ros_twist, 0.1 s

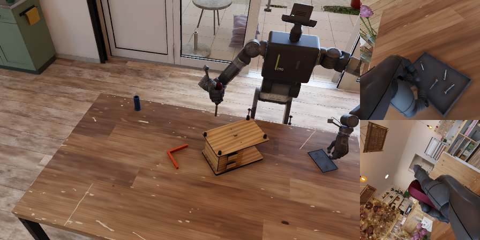R 509 -301 1169, 31 91 28, 93 -35 10, 0, tips 67 96 77, 21 34 81, 5 28 68, -11 27 63, -27 37 72. L 434 298 784, 4 -27 -96, -99 -12 0, 8, tips 18 -31 106, 18 -63 108, 6 -44 74, -10 -41 66, -21 -39 60. Base. Camera 1677 -213 2065, -70 -20 -69, -27 96 -1

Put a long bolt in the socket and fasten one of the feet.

right_twist: {linear: {x: 0.000, y: 0.000, z: 0.000}, angular: {x: 0.00, y: 0.00, z: 0.00}}
right_gripper: {position: 0.000}
right_thumb: {thumb_x: 0.000, thumb_y: 0.000, thumb_z: 0.000}
right_index: {index_x: 0.000, index_y: 0.000, index_z: 0.000}
right_middle: {middle_x: 0.000, middle_y: 0.000, middle_z: 0.000}
right_ring: {ring_x: 0.000, ring_y: 0.000, ring_z: 0.000}
right_little: {little_x: 0.000, little_y: 0.000, little_z: 0.000}
left_twist: {linear: {x: 0.015, y: -0.079, z: -0.042}, angular: {x: 0.00, y: 0.00, z: 0.00}}
left_gripper: {position: 0.008}
left_thumb: {thumb_x: 0.000, thumb_y: 0.000, thumb_z: 0.000}
left_index: {index_x: 0.000, index_y: 0.000, index_z: 0.000}
left_middle: {middle_x: 0.000, middle_y: 0.000, middle_z: 0.000}
left_ring: {ring_x: 0.000, ring_y: 0.000, ring_z: 0.000}
left_little: {little_x: 0.000, little_y: 0.000, little_z: 0.000}
cmd_vel: {linear: {x: 0.000, y: 0.000}, angular: {z: 0.00}}
